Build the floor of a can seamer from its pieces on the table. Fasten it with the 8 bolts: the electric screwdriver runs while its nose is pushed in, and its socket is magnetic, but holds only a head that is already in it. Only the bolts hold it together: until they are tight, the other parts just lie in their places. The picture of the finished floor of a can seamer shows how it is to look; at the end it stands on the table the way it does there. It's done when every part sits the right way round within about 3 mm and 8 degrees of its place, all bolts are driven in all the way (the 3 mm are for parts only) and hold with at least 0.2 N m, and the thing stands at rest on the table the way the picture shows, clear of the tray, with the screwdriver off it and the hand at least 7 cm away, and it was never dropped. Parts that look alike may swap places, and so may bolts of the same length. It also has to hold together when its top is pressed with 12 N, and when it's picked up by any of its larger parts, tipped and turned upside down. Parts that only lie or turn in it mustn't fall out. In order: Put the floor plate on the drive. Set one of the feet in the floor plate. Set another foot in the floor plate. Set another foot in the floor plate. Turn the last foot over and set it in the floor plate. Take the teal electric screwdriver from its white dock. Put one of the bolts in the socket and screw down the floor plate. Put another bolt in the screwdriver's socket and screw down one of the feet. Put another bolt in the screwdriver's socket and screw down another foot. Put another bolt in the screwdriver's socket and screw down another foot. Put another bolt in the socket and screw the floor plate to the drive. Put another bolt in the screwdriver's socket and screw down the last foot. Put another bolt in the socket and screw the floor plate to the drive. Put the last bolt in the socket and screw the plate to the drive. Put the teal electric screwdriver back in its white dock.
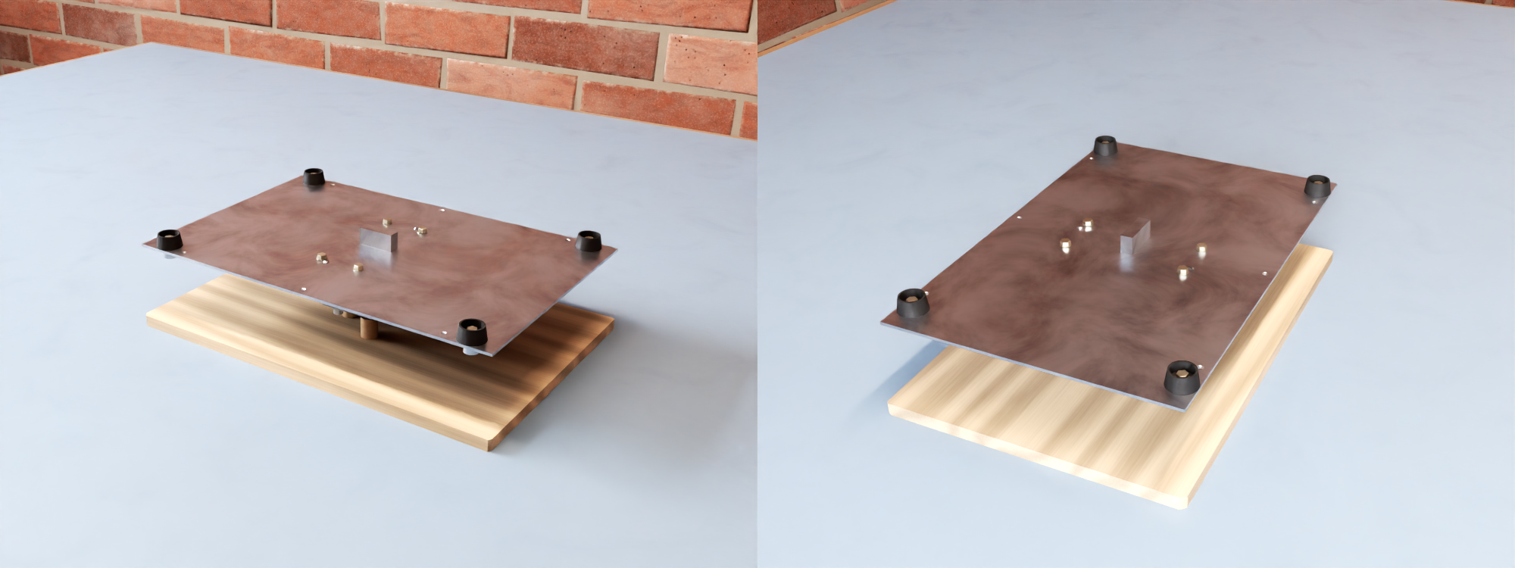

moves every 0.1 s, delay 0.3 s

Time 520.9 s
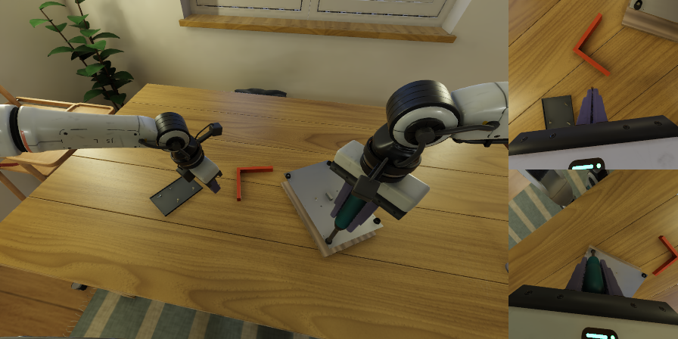C550 R545609301499600500438499579031e612521273 L469637340518596519572500430001e396544293

L518499491507513488500
L518498491507512488500
L519498490507512488500
L519498489506513487500
L519497489505513487500
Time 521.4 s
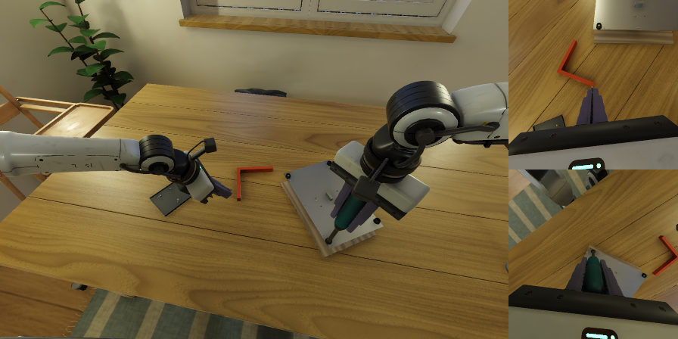C550 R545609301499600501438499579031e612521273 L478636336542587526552500414001e388548287

L518497489504513487500
L518497489504513487500
L518497490504512486500
L518497488503512486500
L517496487503513486500
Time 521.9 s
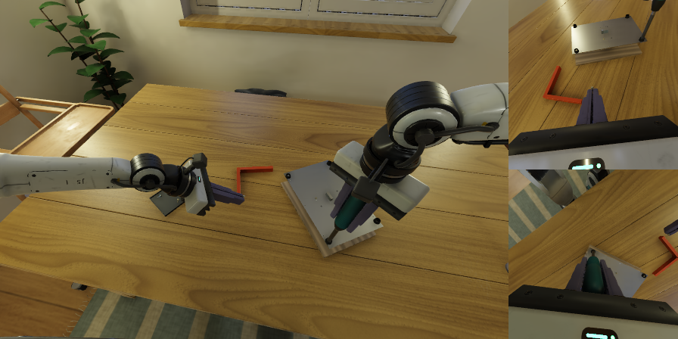C550 R545609301499600501438499578031e612521273 L489635329567571521530500405001e384553282

L517496487503513486500
L517497487502513485500
L517497487501513486500
L515496488500512487500
L512497491500509490500
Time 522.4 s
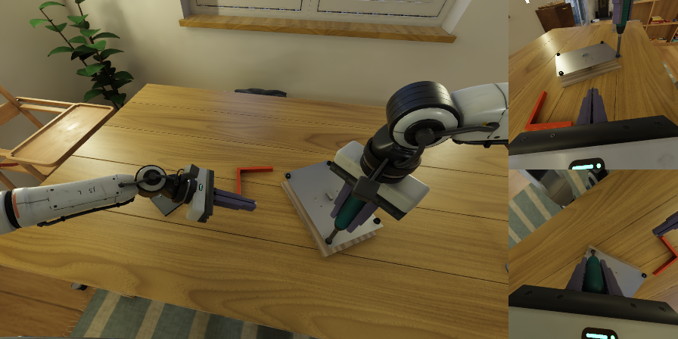C550 R545609301499600501438499579031e612521273 L498633323586550506507500400001e385572275

L508499493500506493500
L504500496500504496500
hold
hold
hold
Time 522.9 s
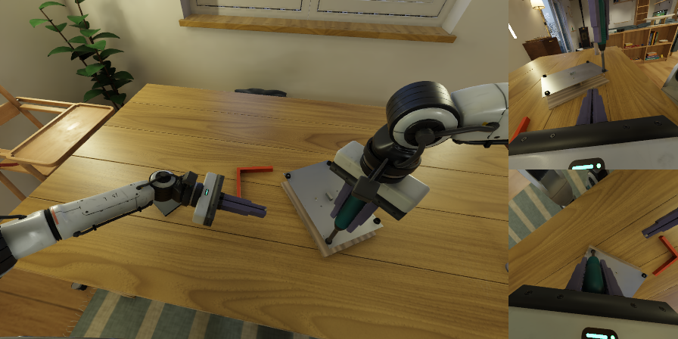C550 R545609301499600500438499579031e612521273 L505631317595531489488501401001e393585273

hold
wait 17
R501502500
R500497501
R500490501
R500485501
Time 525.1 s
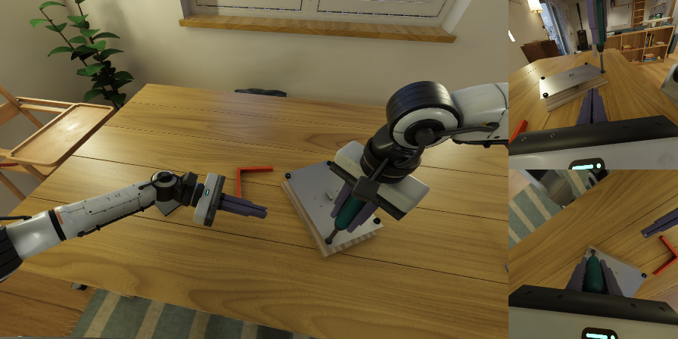C550 R545609301499600501438499579031e612521273 L505631317595529488487501401001e394585273

R498475502500499500500 L500499500
R495467502500497500500
R489469504500492500500
R482478507500486499500e484486510
R477486509500483499500
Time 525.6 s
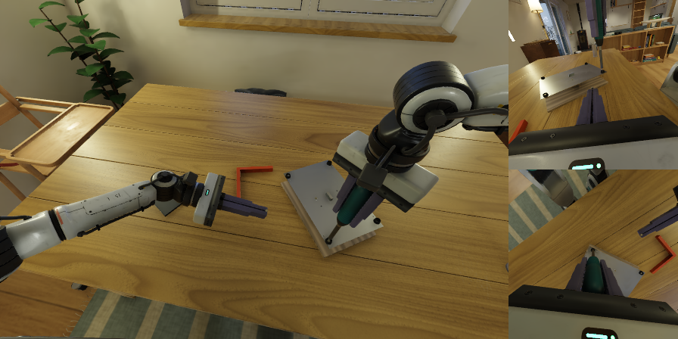C550 R544602301499600500438499578031e612519272 L505631317595529487487501401001e393585273

R475491510500482500500
R475494509500481501500
R476495510500481501500
R476495510501482500500
R475496510501482500500
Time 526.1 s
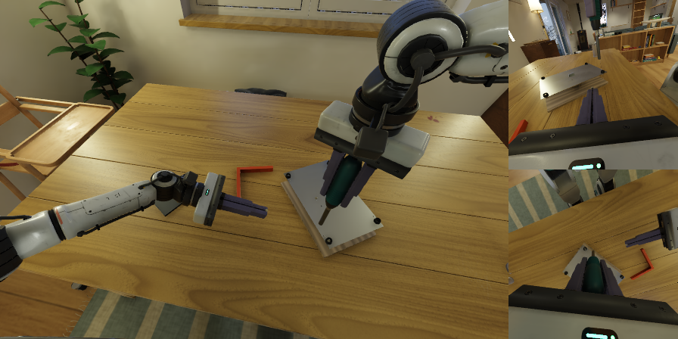C550 R533591306500600500418500557031e602513279 L505631317595529488487501401001e393585273

R476496510500481500500e477498513
R476496511500481500500
R476495511500482501500
R476495510500482501500
R476496509501482500500
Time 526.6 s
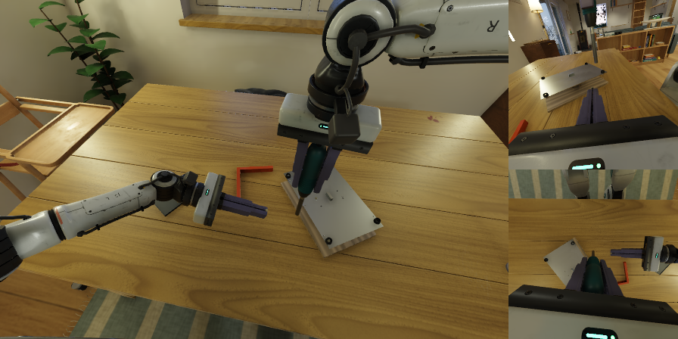C550 R521589310500600500404500528031e592513285 L505631317595529488487501401001e393585273

R476500509501483500500
R481506507500486500500
R489513504500492501500
R495513502501496501500
R498506500
